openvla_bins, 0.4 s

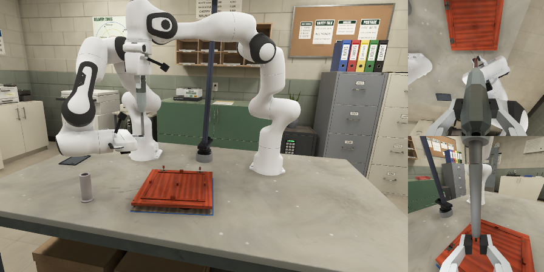R -251 8 938, 88 -9 46, 46 24 -85, 10. L -239 -194 890, -3 97 25, -4 25 -97, 34. Camera 494, 3 -97 -25

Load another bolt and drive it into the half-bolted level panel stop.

97 136 136 113 125 136 74 132 125 129 128 128 128 0
